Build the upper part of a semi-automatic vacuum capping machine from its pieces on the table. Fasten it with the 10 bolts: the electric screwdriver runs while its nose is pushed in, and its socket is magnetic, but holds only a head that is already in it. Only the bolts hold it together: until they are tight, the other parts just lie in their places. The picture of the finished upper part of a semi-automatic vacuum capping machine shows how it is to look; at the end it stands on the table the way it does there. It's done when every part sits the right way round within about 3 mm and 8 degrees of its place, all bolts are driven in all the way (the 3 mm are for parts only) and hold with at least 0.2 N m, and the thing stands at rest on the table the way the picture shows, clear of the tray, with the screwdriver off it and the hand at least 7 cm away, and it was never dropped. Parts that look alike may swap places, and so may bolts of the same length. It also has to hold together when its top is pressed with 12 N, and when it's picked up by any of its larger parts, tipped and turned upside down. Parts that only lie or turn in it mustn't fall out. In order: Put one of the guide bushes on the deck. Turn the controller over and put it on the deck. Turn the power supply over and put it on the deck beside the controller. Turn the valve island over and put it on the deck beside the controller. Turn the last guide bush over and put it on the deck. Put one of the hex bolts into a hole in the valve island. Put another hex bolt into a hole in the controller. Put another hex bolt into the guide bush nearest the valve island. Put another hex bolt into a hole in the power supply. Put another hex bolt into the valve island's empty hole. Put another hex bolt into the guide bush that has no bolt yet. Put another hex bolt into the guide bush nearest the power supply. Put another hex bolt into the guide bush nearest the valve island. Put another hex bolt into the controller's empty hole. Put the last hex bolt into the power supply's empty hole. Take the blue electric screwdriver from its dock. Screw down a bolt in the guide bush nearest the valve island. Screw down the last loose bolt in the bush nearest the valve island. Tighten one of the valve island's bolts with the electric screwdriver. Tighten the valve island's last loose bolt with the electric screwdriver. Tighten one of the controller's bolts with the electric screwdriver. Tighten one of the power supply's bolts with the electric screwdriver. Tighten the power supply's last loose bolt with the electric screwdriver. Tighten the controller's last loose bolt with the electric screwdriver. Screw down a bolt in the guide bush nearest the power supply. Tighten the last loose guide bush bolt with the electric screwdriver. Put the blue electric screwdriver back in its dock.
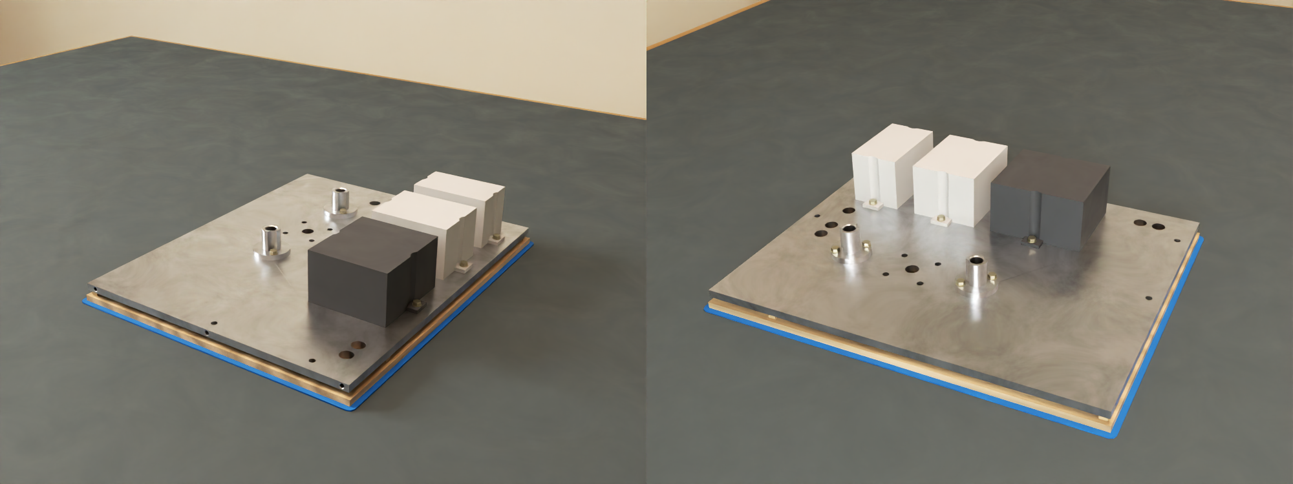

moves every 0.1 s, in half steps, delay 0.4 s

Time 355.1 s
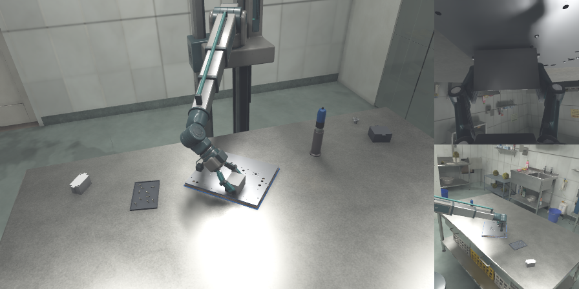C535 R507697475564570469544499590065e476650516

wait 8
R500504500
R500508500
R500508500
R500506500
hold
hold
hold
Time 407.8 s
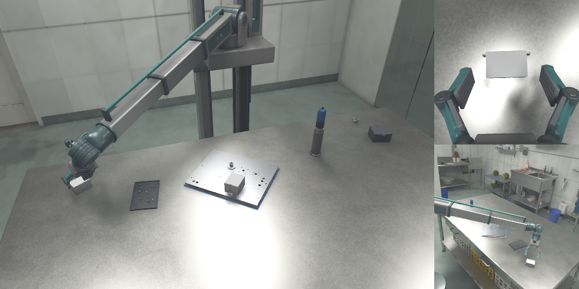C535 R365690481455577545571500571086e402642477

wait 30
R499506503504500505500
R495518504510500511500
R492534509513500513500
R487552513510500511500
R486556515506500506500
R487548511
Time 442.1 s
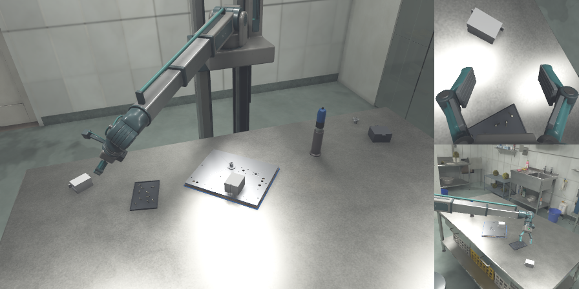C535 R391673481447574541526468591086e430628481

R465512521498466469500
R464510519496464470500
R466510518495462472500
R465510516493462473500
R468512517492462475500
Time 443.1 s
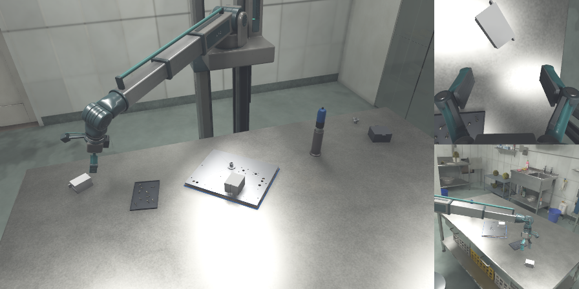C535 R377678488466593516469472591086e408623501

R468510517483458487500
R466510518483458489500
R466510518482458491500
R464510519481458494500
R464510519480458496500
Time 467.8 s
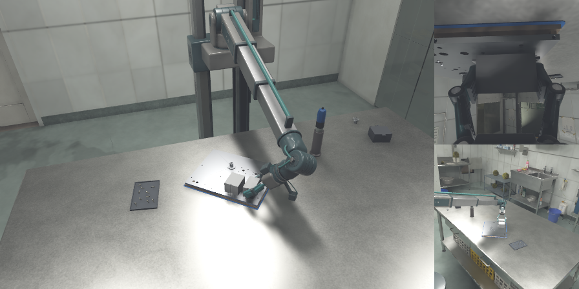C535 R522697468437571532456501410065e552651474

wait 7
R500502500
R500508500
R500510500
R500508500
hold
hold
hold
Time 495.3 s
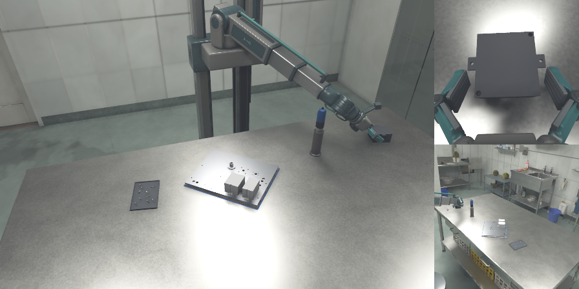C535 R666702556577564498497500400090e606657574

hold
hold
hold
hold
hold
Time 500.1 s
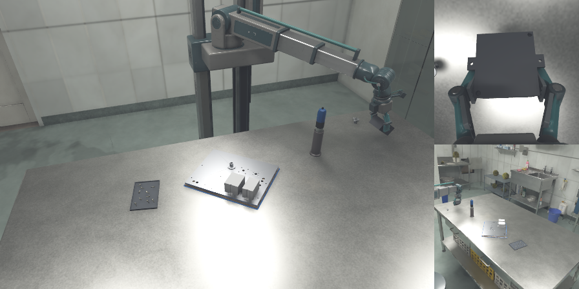C535 R667689556514599507531502405066e641629568

R506502500486500545500
R504506499484502546500
R504510499484504546500
R502512499481504544500
R502512499481504544500
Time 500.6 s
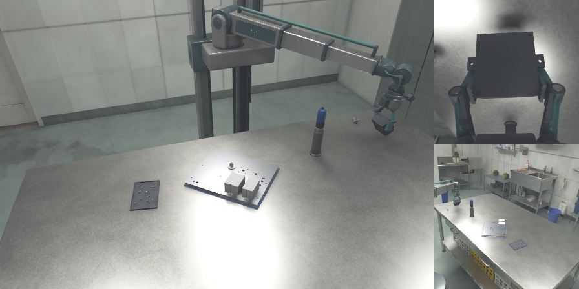C535 R669688556481598498533504406066e660630571

R500512500481506543500
R499512498482506540500
R497520499486504528500
R497524499493502517500
R497520499
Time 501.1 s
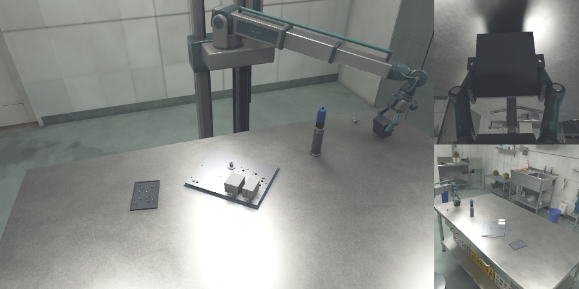C535 R670691556451586488529503404066e677639575

R500510500
hold
hold
hold
hold
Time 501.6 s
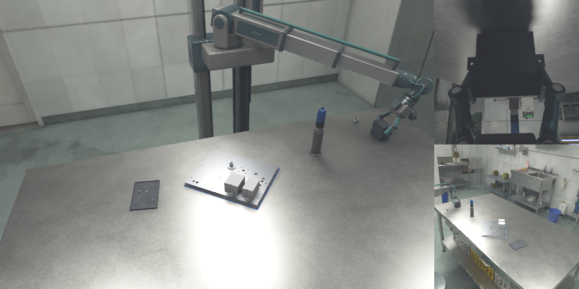C535 R669695556438576483526500404066e682647577

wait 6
R500502500
hold
hold
R500500500
hold
hold
hold
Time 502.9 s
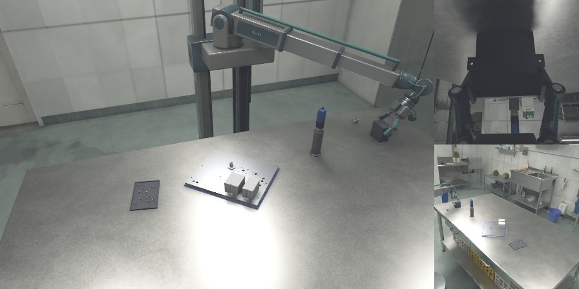C535 R670696556438576483526500404066e682647577

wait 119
R500500500500500500530
hold
hold
hold
hold
hold
R504490501
R511466502
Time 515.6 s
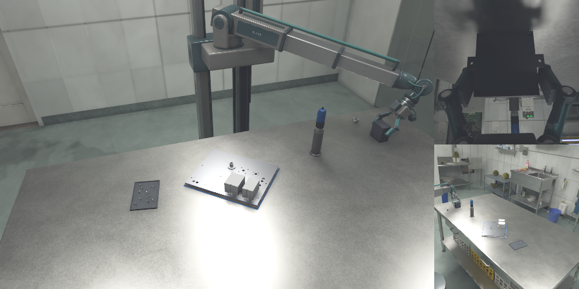C535 R670696556438576483526500404094e682647577

R519444506501500497500
R523432507505498490500
R521438505512496481500
R512454504518494473500
R503468501522492465500
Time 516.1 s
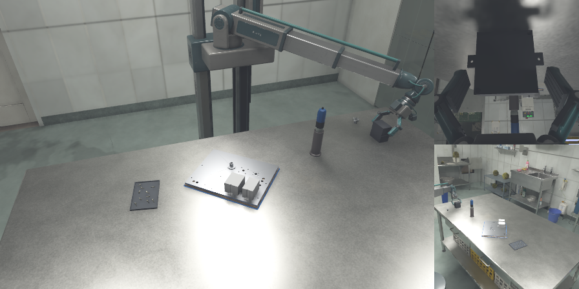C535 R671693556438576483526500404096e684643577

R494480500522492461500
R490486497524494458490
R489490498524494458500
R489492498522496459500
R489492498522496459500
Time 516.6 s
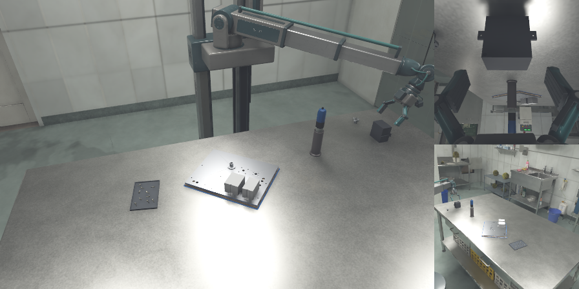C535 R673682557452587490530505405096e677629574

R486492496519496457500
R486492496519498456500
R486492496517500456500
R487492498517502456500
R487494498514502455500
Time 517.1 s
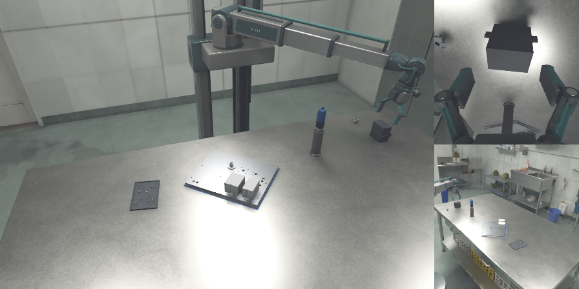C535 R671680556479598503536511407086e659622568

R487496498514502455500
R486494496512504454500
R485494494512508454500
R485494494510510454500
R485494494510512454500
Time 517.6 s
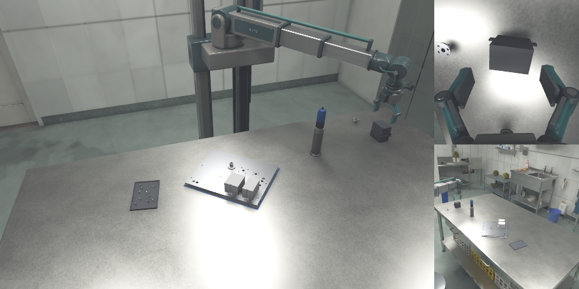C535 R668679556511598515540509409086e640621563

R484496495508512455500
R481496494508514455500
R483500493507516458500
R487508494508518461500
R497520497507514470500
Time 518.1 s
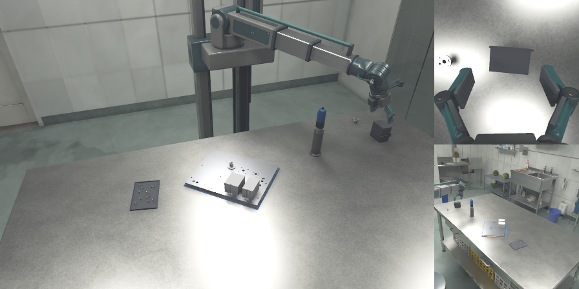C535 R665677555542588520537504407086e621625560

R504528499504510482500
R507528502
hold
hold
R501504502
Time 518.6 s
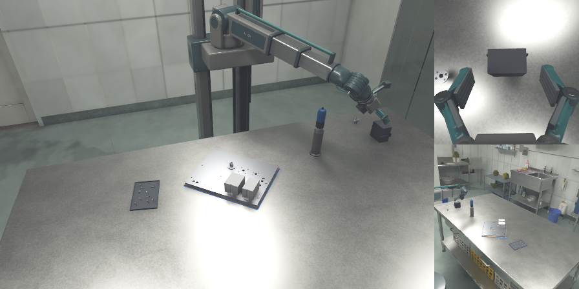C535 R662679554566572518527500404086e607635561

hold
hold
R500500500
hold
hold
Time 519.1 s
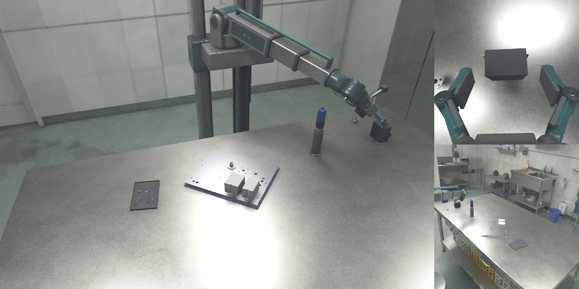C535 R663682554568571518526500403086e608637562

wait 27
R504514501
R516536503
R525560506502500499500
R529572509
R524568509
R519554506
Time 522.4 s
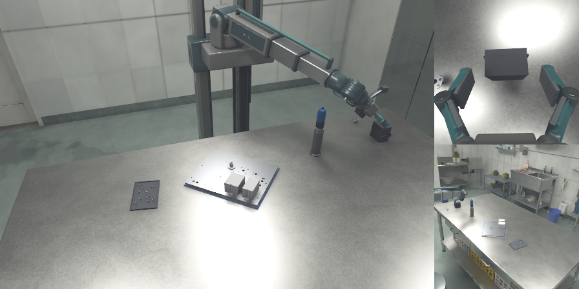C535 R663684554568571518526500403086e608639562

R514534504
R507520502
R504510501
hold
hold
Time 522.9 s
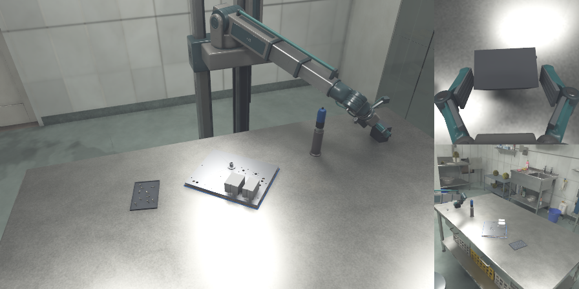C535 R668697556568571518526500403086e613650562

R500500500500500500471
hold
hold
hold
hold
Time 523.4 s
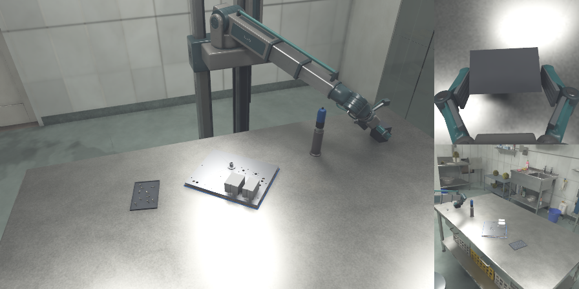C535 R669698556568571518526500403086e613651562

hold
hold
hold
hold
hold
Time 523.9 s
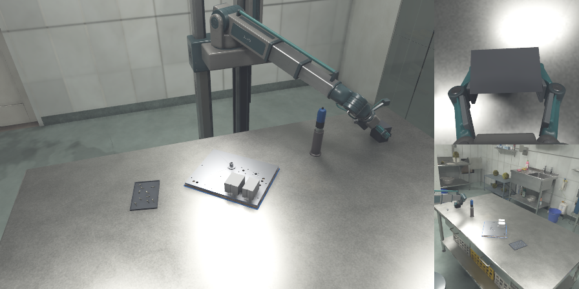C535 R669698556568571519526501403066e613651562

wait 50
R500486500
R498460501498500501500
R496426499496498499500
R487396498491498499500
R477380493487496500500
R462374488484498501500
R452376483482500502500
R442380478482502504500
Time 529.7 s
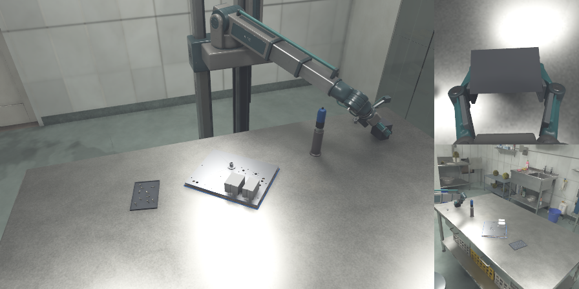C535 R669691556568571518526499403066e613642563

R433386472483502506500
R427394466484504508500
R419402462482506508500
R410408459482508510500
R398414457483510512500
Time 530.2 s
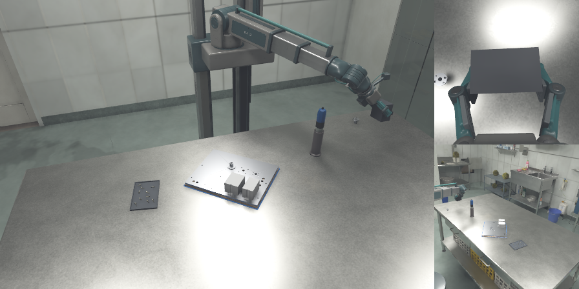C535 R660665553567574510527488404066e604619565

R391420455484512514500
R388430452484514516500
R388438450487514517500
R385446449488516521500
R379452449489518523500
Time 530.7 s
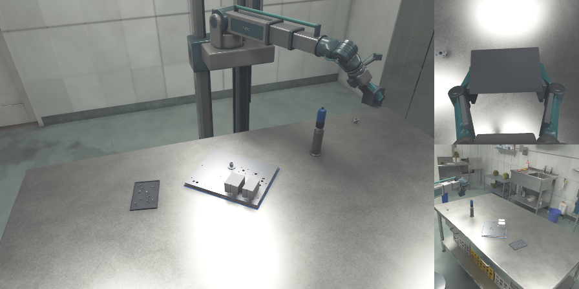C535 R642646545561579497523479405066e590600565

R374456448489518523500
R370460448491520522500
R367464446493520523500
R367470446494522525500
R370478448496524527500
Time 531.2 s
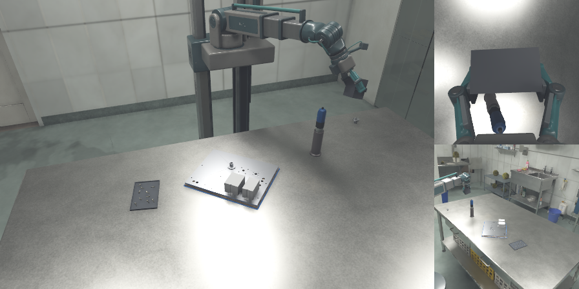C535 R618633534549586484516473405066e575587564

R369486446497524528500
R374490446500526530500
R374496446502526529500
R374502446504528530500
R371508445504528530500
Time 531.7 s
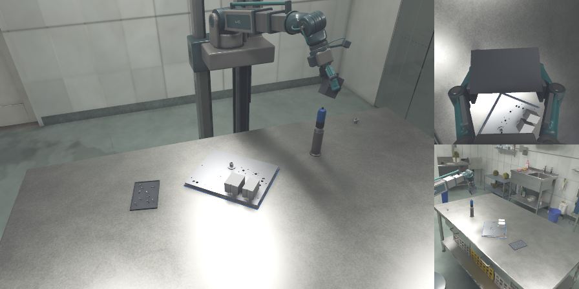C535 R591627524531591474507470405066e561579560

R369516446506528530500
R369522444509528531500
R371530445510528530500
R373534444512526530500
R374540448512526530500
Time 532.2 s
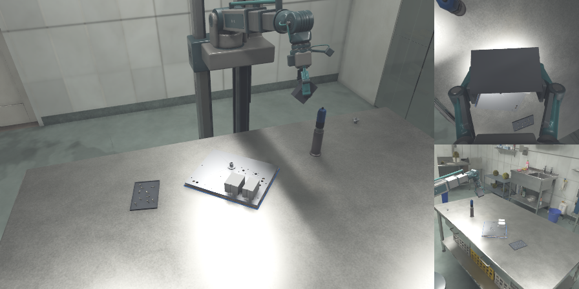C535 R565627512506596472495472404066e551578550

R377546449515526531500
R380554452515526531500
R384560453517526530500
R390568456519526530500
R393574459521524529500
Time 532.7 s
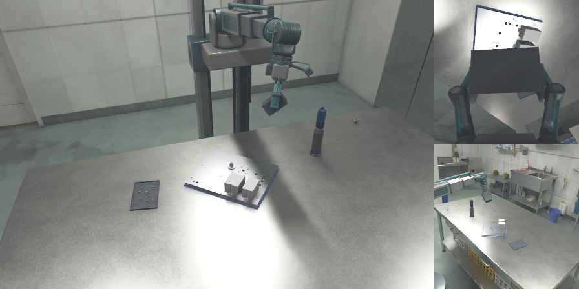C535 R538633501481596480482477404066e541584534

R398584461521522529500
R401592464522520526500
R408598466522518526500
R416604470523518524500
R426608475523516524500
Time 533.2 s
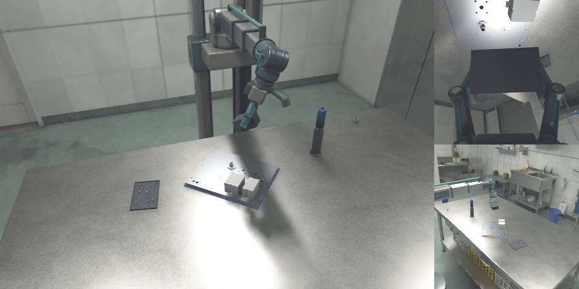C535 R515647492459591498468484407066e532598516

R435614478523514524500
R450612483522510522500
R464608487521506518500
R479598495517504513500
R487588500511502509500
